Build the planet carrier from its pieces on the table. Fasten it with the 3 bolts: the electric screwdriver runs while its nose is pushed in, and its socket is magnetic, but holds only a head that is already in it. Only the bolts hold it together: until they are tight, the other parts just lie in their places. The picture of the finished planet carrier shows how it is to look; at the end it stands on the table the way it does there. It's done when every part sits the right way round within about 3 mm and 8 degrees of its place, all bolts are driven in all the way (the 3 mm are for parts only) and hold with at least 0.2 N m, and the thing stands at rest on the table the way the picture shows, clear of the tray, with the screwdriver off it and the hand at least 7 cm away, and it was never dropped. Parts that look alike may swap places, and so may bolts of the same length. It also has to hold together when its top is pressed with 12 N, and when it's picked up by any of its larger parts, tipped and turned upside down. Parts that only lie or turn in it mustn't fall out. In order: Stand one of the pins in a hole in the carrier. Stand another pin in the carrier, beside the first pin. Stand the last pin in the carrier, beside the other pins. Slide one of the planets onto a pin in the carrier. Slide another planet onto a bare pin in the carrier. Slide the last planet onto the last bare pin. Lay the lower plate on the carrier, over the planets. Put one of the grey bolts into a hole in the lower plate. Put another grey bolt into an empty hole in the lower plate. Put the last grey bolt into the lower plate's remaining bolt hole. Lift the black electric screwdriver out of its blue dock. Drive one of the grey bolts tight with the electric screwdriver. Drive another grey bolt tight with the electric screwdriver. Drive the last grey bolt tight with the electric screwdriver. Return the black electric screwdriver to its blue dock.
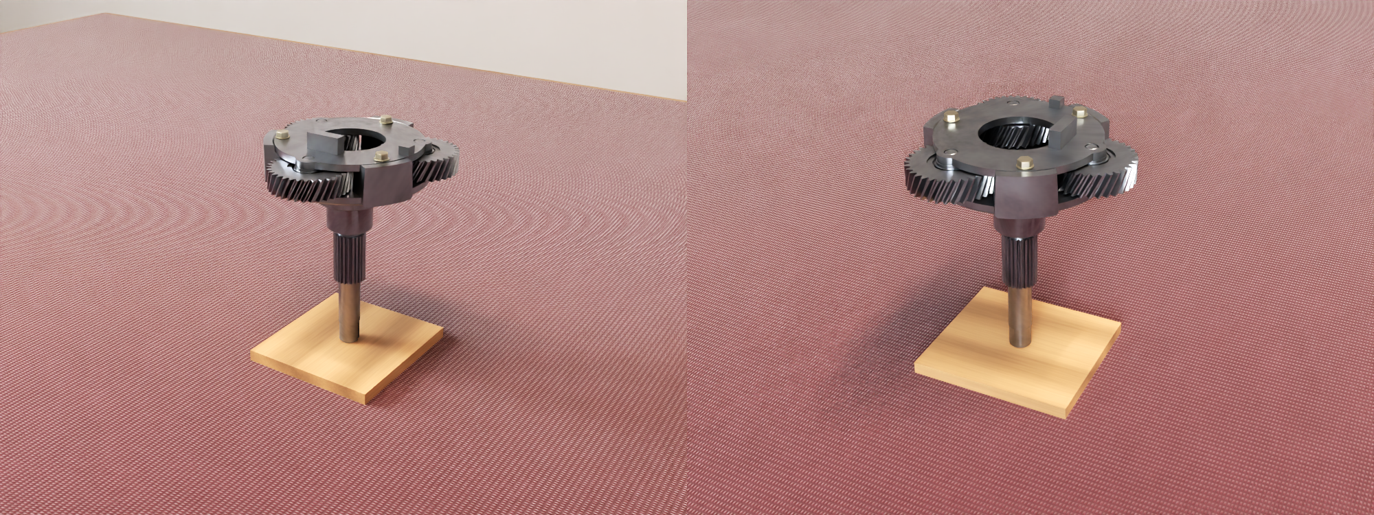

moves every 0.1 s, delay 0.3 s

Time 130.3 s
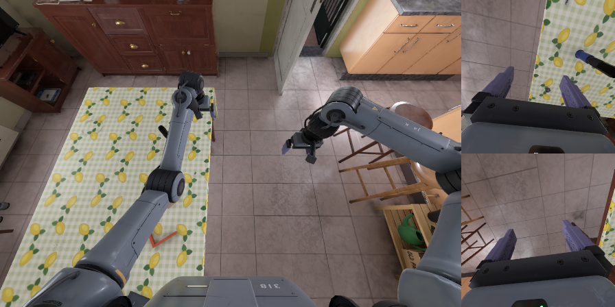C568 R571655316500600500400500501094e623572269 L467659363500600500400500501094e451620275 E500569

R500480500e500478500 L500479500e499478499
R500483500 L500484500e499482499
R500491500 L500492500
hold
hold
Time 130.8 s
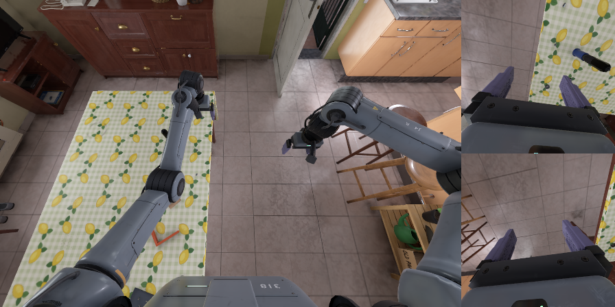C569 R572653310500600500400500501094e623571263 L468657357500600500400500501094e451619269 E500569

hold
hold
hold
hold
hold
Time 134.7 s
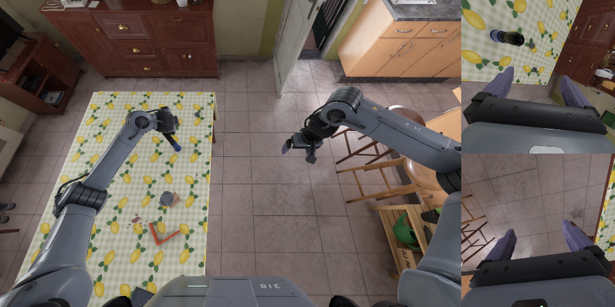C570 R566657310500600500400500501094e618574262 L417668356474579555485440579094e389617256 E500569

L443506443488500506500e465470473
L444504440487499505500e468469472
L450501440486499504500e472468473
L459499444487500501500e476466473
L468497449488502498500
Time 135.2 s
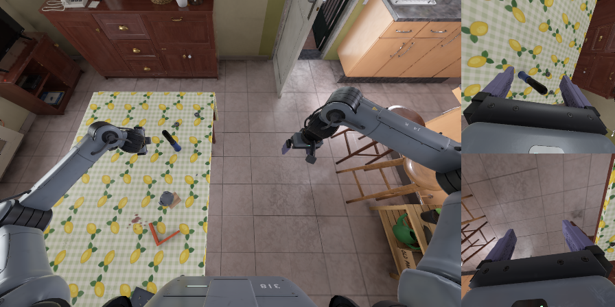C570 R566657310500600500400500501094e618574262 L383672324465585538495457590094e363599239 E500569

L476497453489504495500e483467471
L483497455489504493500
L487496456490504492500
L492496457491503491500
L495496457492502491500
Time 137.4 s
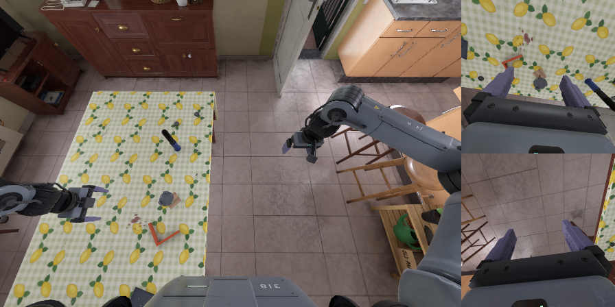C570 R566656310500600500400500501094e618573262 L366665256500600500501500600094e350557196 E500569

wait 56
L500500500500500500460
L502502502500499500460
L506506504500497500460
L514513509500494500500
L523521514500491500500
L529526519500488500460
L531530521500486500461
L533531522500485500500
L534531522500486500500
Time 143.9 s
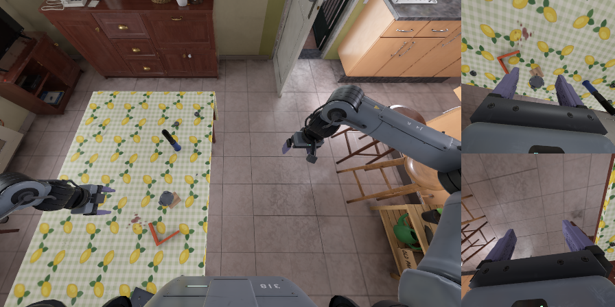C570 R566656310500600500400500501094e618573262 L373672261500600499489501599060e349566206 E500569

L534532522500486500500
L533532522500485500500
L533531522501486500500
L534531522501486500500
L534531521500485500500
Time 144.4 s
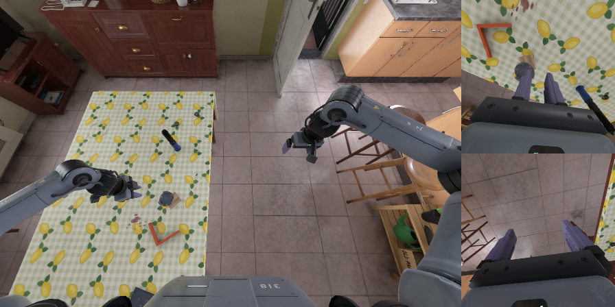C570 R566656310500600500400500501094e618573262 L392690274501600499462501593028e353586225 E500569

L533531521500486500500e525530530
L533532522500486500500
L532531523500486500500
L533531522501485500500
L534532522501485501500
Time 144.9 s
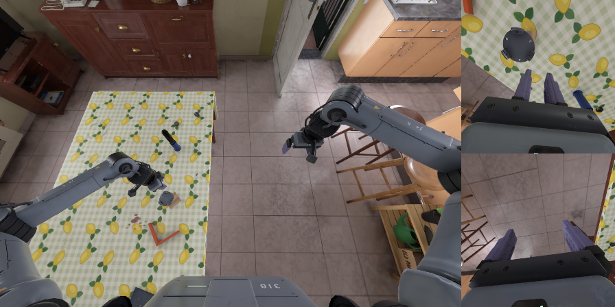C570 R566656310500600500400500501094e618573262 L410707286500600499438501579028e367604241 E500569

L534532522500486500500
L533531524500486500500
L530529522501486500500
L529526519501488500500
L522520515500491500500
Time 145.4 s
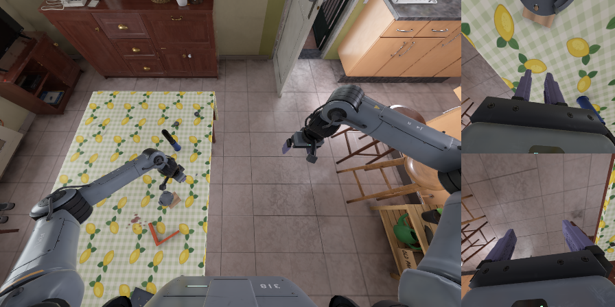C570 R566655310500600500400500501094e618573262 L429725298501600499419501558028e388619253 E500569

L515513511500494500500
L507506506501496500500
L502502501
hold
hold
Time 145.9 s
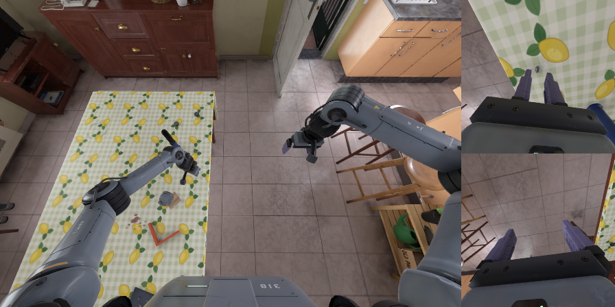C570 R566655310500600500400500501094e618573262 L441736306501600499410501543028e402625258 E500569

hold
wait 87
L500500501500500500496
L501502502
L502505504
L503509505500500500506
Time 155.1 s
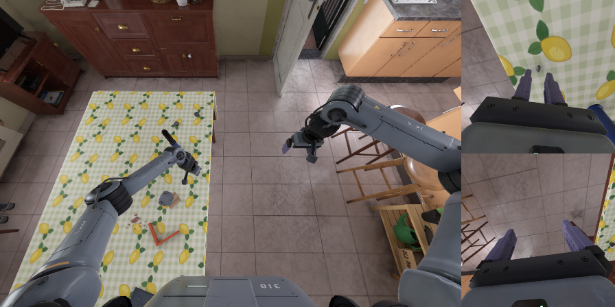C570 R566655310500600500400500501094e618573262 L442736307501600500409501541028e403626258 E500569

L503513505
L502516504
L501516502
L500511500
L500506499
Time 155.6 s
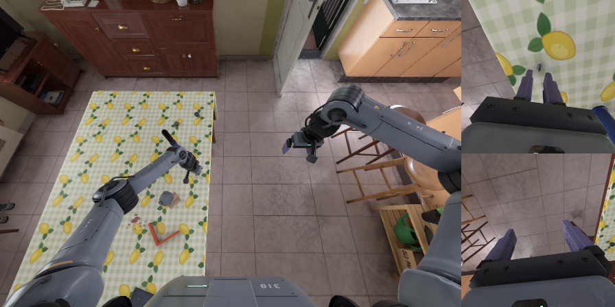C570 R566655310500600500400500501094e618573262 L443741309501600500409501541024e410627260 E500569

L499503500
hold
hold
hold
hold
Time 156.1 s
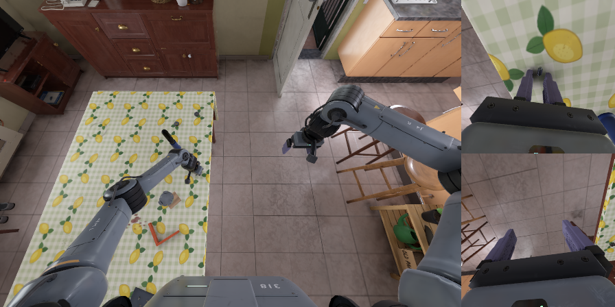C570 R566655310500600500400500501094e618573262 L443746309501600500409501541024e413628260 E500569

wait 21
L500500500500500500476
hold
hold
hold
hold
hold
hold
hold
hold
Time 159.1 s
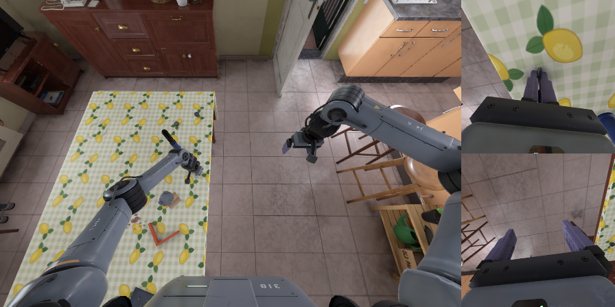C570 R566655310500600500400500501094e618573262 L443746309501600500409501541008e413628260 E500569

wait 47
L500497500
L500492500
L500485501
L500477500e484490503
L499469500
L499462500
L499457500
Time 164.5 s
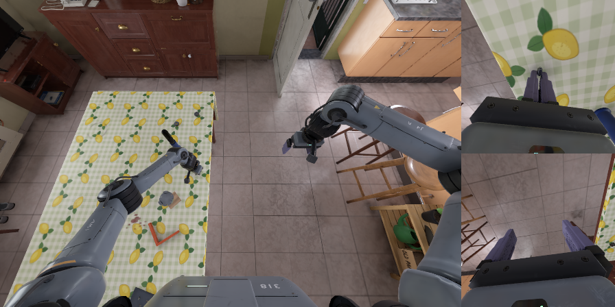C570 R566655310500600500400500501094e618573262 L443739309501600500409501541008e407626260 E500569

L500454500
L500456500
L500461500
L500472500
L500484500
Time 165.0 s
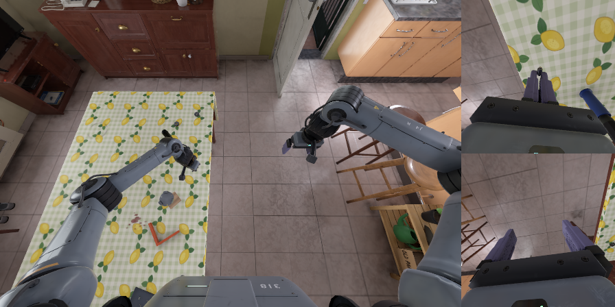C570 R566656310500600500400500501094e618573262 L443716309501600500409501541008e395619260 E500569

L500493500
L501498500
hold
hold
hold
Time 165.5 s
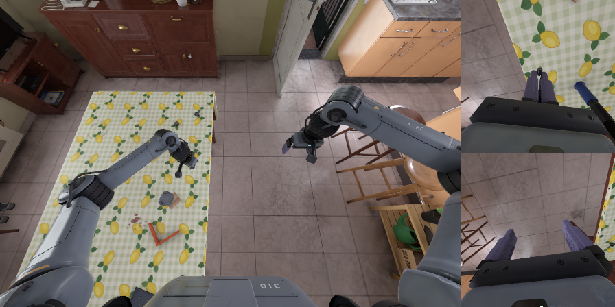C570 R566656310500600500400500501094e618573262 L442707309501600500409501541008e393616260 E500569

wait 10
B500500502
B500500508
B500500515
B500500523
B500500530
B500501536
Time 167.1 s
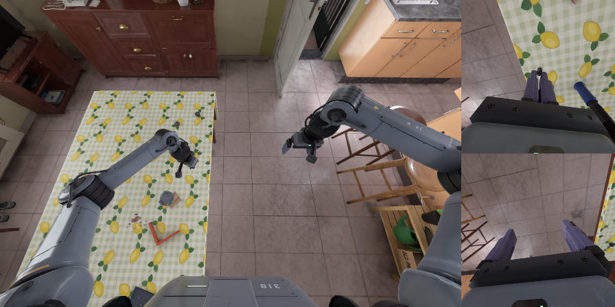C570 R566656310500600500400500500094e617573263 L442708309501600500409501541008e392616260 E500569

B501501542
B501500549
B500500554
L500500499 B500501559
B501501564
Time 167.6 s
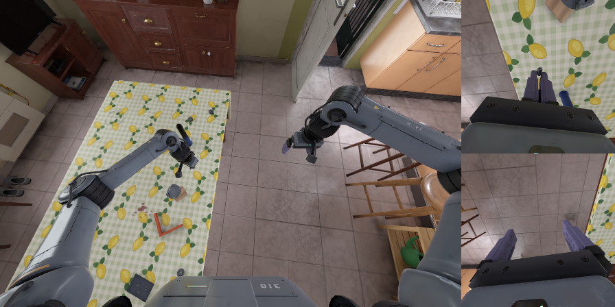C569 R567655313500600500400500497094e619572270 L443707308501600500407501538008e394615255 E500569

B501501569
B500501573
B500501576
B501500578
B501500579
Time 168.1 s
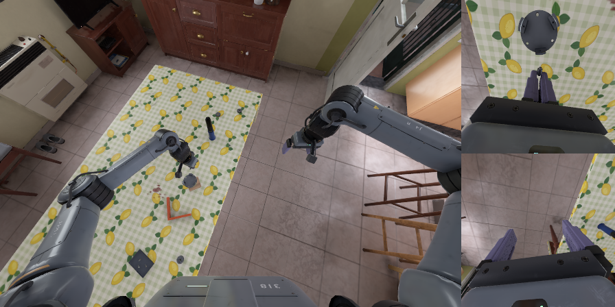C569 R561654318500600500400500495094e613571277 L438705310501600500407501536008e389614255 E500569

B500501581
B500501582
B501501582
B501501581
B501501580
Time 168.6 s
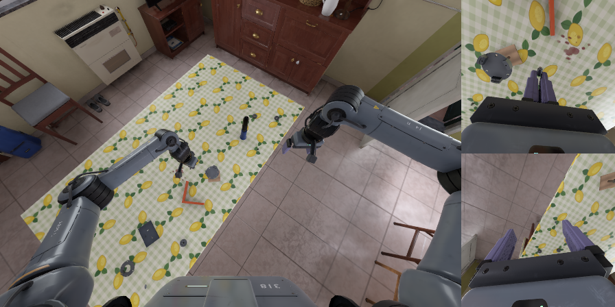C568 R570654316500600500400500497094e623572270 L446706311501600500408501538008e398615261 E500569

B500501579
B500500576
B501500572
B501501569
B500501565
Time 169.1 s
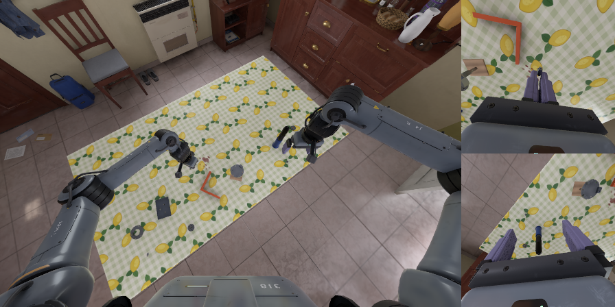C569 R566654316500600499400500497094e620571270 L443705311501600500408501539008e395614261 E500569

B500501560
B501500555
B501500550
B500500543
B500501537
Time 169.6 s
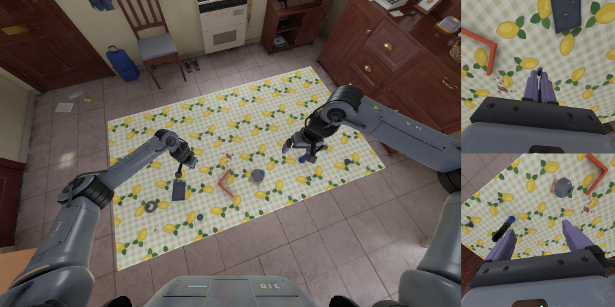C569 R568653314500600499400500497094e621570268 L444705309501600500408501539008e396614259 E500569

B500501530
B500500524
B500500517
B500500509
hold
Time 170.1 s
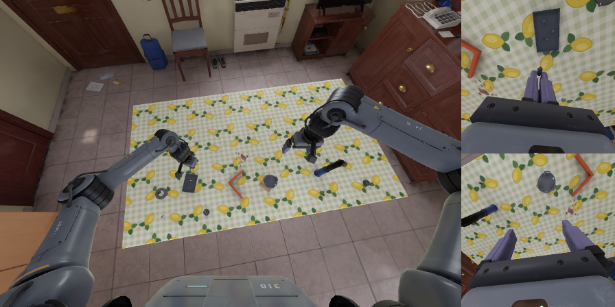C569 R568654313500600500400500499094e621571268 L445705310501600500408501540008e396614259 E500569

hold
hold
hold
hold
hold
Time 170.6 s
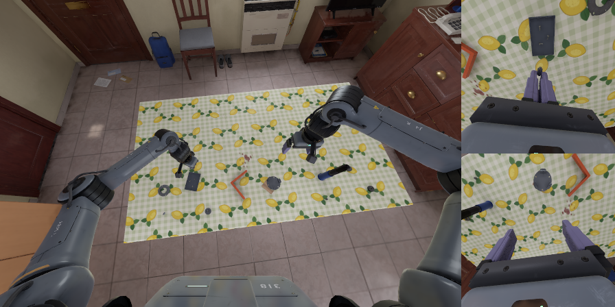C569 R572657315500600500400500500094e624574268 L448708314501600500409501541008e399617265 E500569

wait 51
R500500500500500500460
R497502500500499502460 L501500500500498500500
R493504499500498504460e502499498 L503499500501496499500
R487508499500497508460e503497497 L507498500502492498500
R480511499501495512460 L510497500503488498500
R476514499501494514460 L514497500504485497500
R473517498501493516472 L515497498504483497500
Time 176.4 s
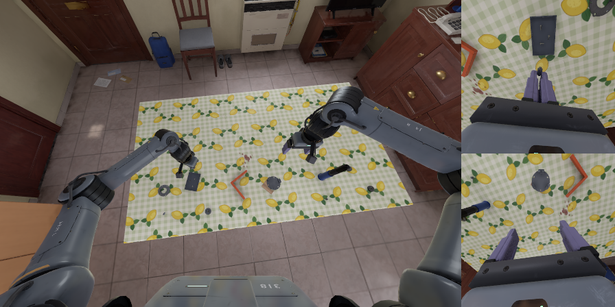C569 R569658315496600500400496498070e625573267 L449708314501600501407501537008e399617264 E500569

R471516499502493517500 L514496498504482496500
R472515499503494518500 L515496499504482495500
R472515499503494518500 L514497500503482496500
R472515499503493517500 L515497499503483495500
R471514499504494517500 L515496500504483495500
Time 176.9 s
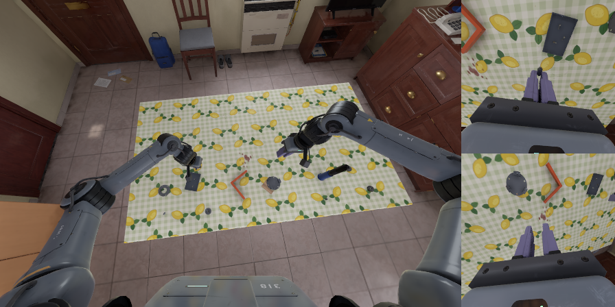C569 R555667315468595500406468485021e627582263 L457707313506599509400505506008e398622260 E500569

R471515498504494518500 L514497499503483495500
R472515498505494518500 L516497499503483494500
R472514498505495517500 L515496499503483494500
R472515498505495517500 L514496499502483494500
R473515499506495517500 L514497499502483493500e501508495
